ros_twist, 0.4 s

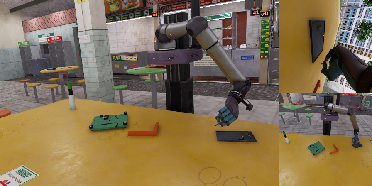R 368 424 47, 47 -66 -58, 78 62 -6, 0, tips 18 35 106, 19 55 108, 7 44 69, -10 41 62, -21 40 56. Base. Camera 1289 724 421, -77 -60 -22, -60 80 -8

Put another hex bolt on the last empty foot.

twist: {linear: {x: 0.010, y: -0.127, z: 0.004}, angular: {x: 0.14, y: 0.16, z: -0.61}}
gripper: {position: 0.000}
thumb: {thumb_x: 0.000, thumb_y: 0.000, thumb_z: 0.000}
index: {index_x: 0.000, index_y: 0.000, index_z: 0.000}
middle: {middle_x: 0.000, middle_y: 0.000, middle_z: 0.000}
ring: {ring_x: 0.000, ring_y: 0.000, ring_z: 0.000}
little: {little_x: -0.001, little_y: -0.003, little_z: 0.002}
cmd_vel: {linear: {x: 0.000, y: 0.000}, angular: {z: 0.000}}
